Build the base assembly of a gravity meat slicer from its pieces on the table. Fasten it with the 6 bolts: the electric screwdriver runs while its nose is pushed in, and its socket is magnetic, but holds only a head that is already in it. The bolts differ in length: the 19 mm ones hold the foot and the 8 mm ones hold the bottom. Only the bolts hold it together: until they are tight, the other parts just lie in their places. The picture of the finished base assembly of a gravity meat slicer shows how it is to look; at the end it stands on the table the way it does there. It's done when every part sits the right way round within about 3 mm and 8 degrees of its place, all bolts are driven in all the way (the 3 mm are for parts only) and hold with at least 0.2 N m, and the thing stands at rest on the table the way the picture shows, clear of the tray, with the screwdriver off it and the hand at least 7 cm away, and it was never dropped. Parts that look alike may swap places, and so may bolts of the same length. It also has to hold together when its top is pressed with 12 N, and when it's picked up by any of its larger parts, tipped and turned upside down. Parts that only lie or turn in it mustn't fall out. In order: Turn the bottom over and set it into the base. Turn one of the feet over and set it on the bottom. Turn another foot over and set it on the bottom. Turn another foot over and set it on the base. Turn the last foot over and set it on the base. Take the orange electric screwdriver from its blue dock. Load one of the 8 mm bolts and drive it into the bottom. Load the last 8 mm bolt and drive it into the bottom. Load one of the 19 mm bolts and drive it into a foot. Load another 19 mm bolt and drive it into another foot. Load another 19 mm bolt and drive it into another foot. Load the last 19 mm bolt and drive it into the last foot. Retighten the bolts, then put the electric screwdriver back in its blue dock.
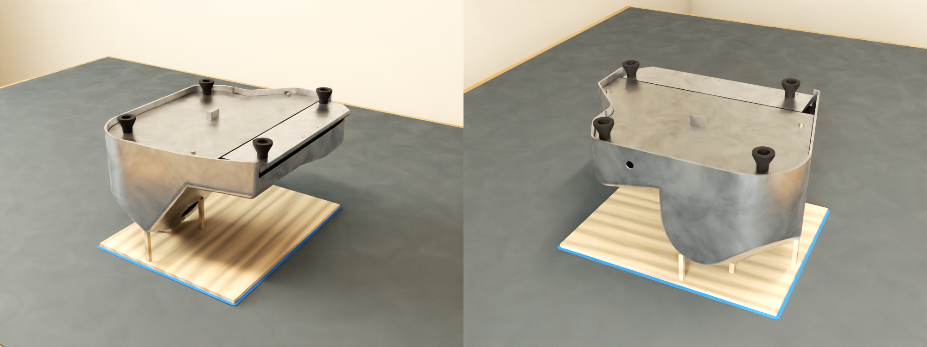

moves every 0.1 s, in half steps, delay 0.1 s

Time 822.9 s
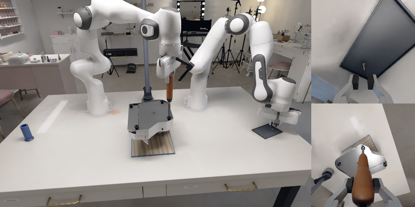C528 R513579453501600500457500410034e418516526 L674667486500600499414500552016e618528534

hold
hold
hold
hold
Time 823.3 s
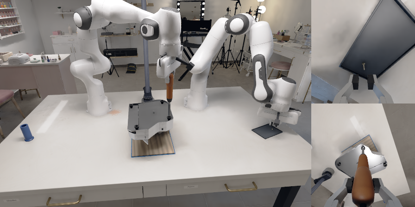C528 R513579453501600500457500410034e418516526 L674667486500600499414500552016e618528534

hold
hold
hold
hold
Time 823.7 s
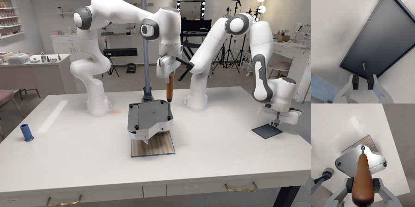C528 R513579453501600500457500410034e418516526 L674667486500600499414500552016e618528534

hold
hold
hold
hold
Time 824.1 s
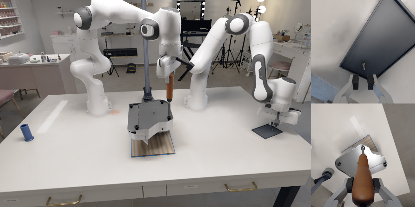C528 R513579453501600500457500410034e418516526 L674667486500600499414500552016e618528534

hold
hold
hold
hold
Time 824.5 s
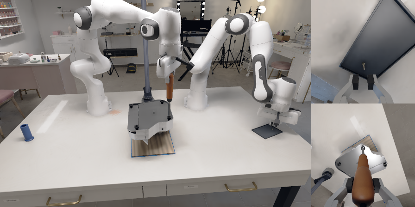C528 R513579453501600500457500410034e418516526 L674667486500600499414500552016e618528534

hold
hold
hold
hold
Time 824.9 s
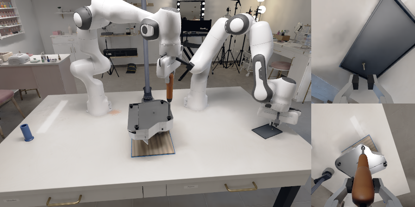C528 R513579453501600500457500410034e418516526 L674667486500600499414500552016e618528534

hold
hold
hold
hold
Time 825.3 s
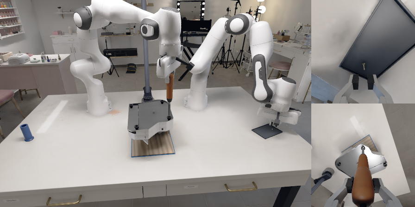C528 R513579453501600500457500410034e418516526 L674667486500600499414500552016e618528534

hold
hold
hold
hold
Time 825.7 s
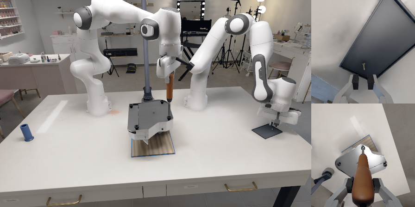C528 R513579453501600500457500410034e418516526 L674667486500600499414500552016e618528534

hold
hold
hold
hold
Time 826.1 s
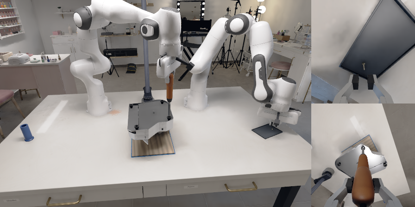C528 R513579453501600500457500410034e418516526 L674667486500600499414500552016e618528534

hold
hold
hold
hold
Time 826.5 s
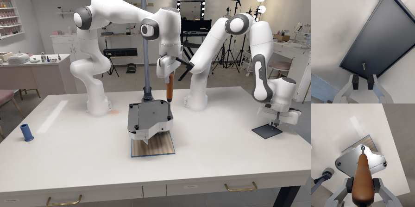C528 R513579453501600500457500410034e418516526 L674667486500600499414500552016e618528534

hold
hold
hold
hold
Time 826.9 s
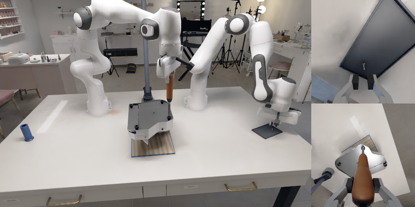C528 R513579453501600500457500410034e418516526 L674667486500600499414500552016e618528534

hold
hold
hold
hold
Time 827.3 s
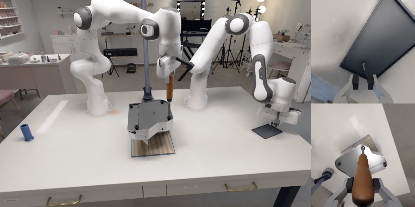C528 R513579453501600500457500410034e418516526 L674667486500600499414500552016e618528534

hold
hold
R500500500 L500502500500498500503
R500504500 L498506500500494500500
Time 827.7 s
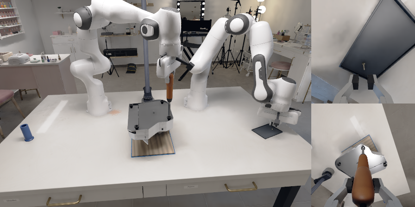C528 R513579453501600500457500410034e418516526 L674667486500600499414500552016e618528534

R500506500 L496510500500490500496
R500504500 L496510498500488500500
R500504502 L498510498500490500500
R500504502 L500514498
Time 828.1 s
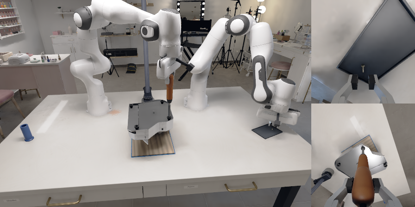C528 R514580453501600499457500410034e418516526 L673669486500600500411500545012e618529532

R502504500 L500518500e502510484
R502502500 L498516500
R500502500 L498510500
R500500500 L500506500
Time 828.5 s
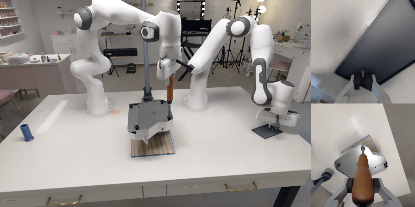C528 R514581453501600499457500410034e418516525 L673672486500600500410500544012e619531530

R500502500 L500506500
hold
L500504500
hold
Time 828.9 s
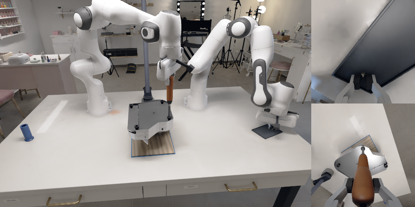C528 R514581453501600499457500410034e418516525 L673673486500600499410500544012e619532529

hold
hold
hold
hold
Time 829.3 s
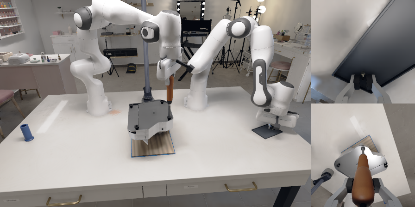C528 R514581453501600499457500410034e418516525 L673673486500600500410500544012e619532529

hold
hold
hold
hold
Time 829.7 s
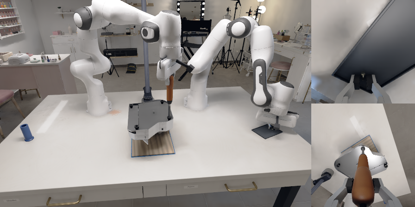C528 R514581453501600499457500410034e418516525 L673673486500600500410500544012e619532529

hold
hold
hold
hold
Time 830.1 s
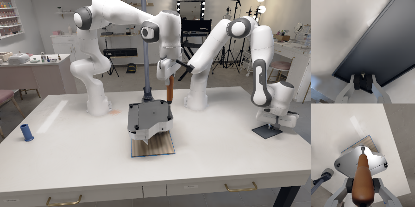C528 R514581453501600499457500410034e418516525 L673673486500600500410500544012e619532529

hold
hold
hold
hold
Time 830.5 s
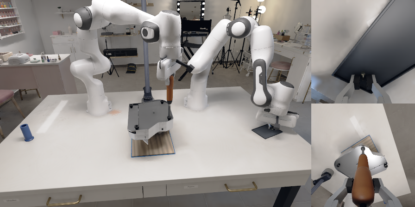C528 R514581453501600499457500410034e418516525 L673673486500600500410500544012e619532529

hold
hold
hold
L500502500
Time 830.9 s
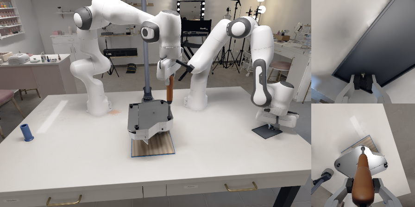C528 R514581453501600499457500410034e418516525 L673673486500600500410500544012e619532529

hold
L500500500500500500497
hold
hold
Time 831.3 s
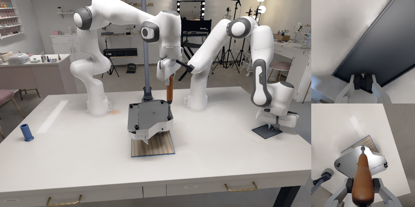C528 R514581453501600499457500410034e418516525 L673673486500600500410500544008e619532529

L500500502500500500497
hold
L500500500
hold
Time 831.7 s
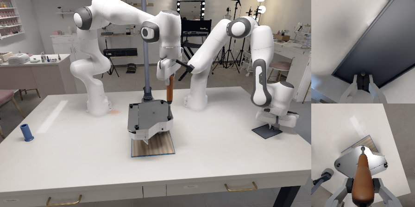C528 R514581453501600499457500410034e418516525 L673673486500600500410500544002e619532529

hold
hold
hold
hold
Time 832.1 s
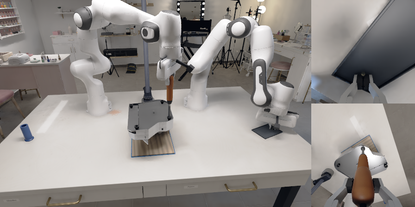C528 R514581453501600499457500410034e418516525 L673673486500600500410500544002e619532529

hold
hold
hold
hold
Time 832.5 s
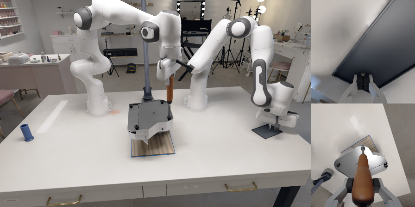C528 R514581453501600499457500410034e418516525 L673673486500600500410500544002e619532529

hold
hold
hold
hold
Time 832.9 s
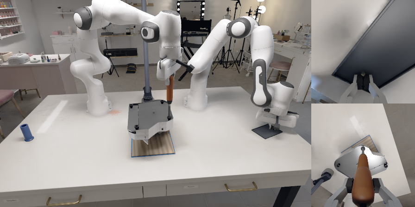C528 R514581453501600499457500410034e418516525 L673673486500600500410500544002e619532529

hold
L500496500
L500482500
R498500498 L496466498500502502500
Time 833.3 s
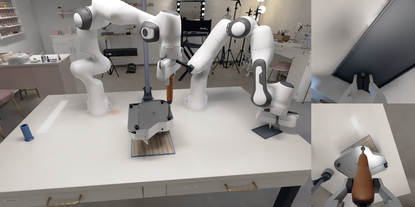C528 R514581453501600499457500410034e418516525 L673672486500600500410500544002e618531530

L485456496499504506500
R496500498 L463454490499508512500
L435454482498514520500
R496500498 L416456476497518527500
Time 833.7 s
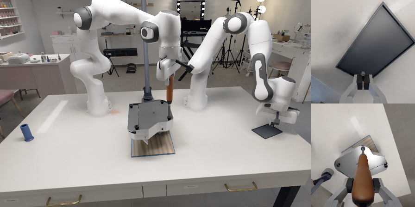C528 R513581453501600500457500410034e418516526 L667663484494600499412495548002e612524535

L410460475495520529500
L408462475493522529500
R502500502 L406460473492520531500
L406458473492520531500
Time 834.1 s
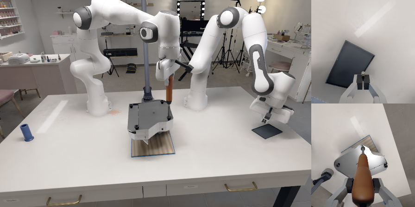C528 R513581452502600500457500410034e418516526 L648654479474596497423481561002e605519538

R504500502 L406458473492520531500
L408458475489518529500
L409456477489518529500
L407454477488518530500
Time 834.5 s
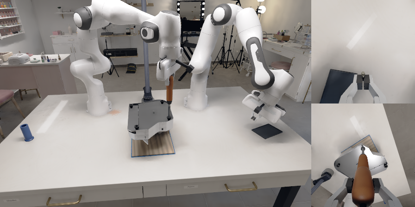C528 R513581453501600499457500410034e418516525 L628645473454589496438471573002e597515540

L405454477486518532500
L405454477486516532500
L405454477486516530500
L405454477484516530500
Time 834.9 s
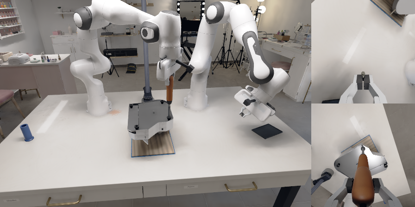C528 R513581453501600499457500410034e418516525 L608635468435576495455468583002e590513542

L406454475484514530500
L410456475484514530500
L408456475482514530500
L408456475482512530500
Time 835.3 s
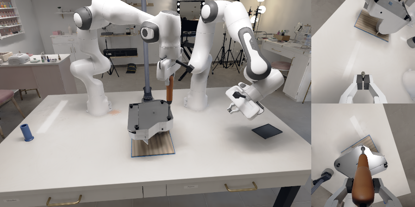C528 R513581453501600499457500410034e418516525 L588626463421561494471471591002e586512542

L408454475480510531500
L408454475480508531500
L409454477480508531500
L409454477479508529500
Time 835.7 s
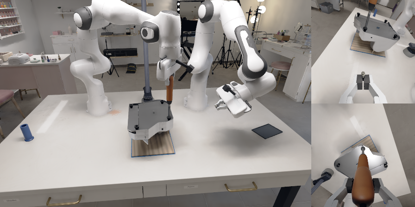C528 R513581453501600499457500410034e418516525 L568616458409542493484480597002e583512542

L411454477477506529500
L415456478479504529500
L421462479481504526500
L433468482485502522500
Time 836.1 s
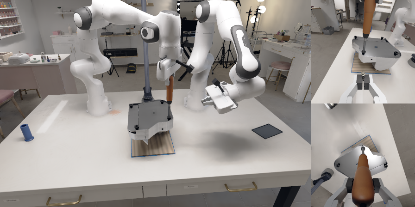C528 R513581453501600499457500410034e418516525 L549607453403522493491493599002e581512540

L452478486488502518500
L473486491493500511500
hold
hold
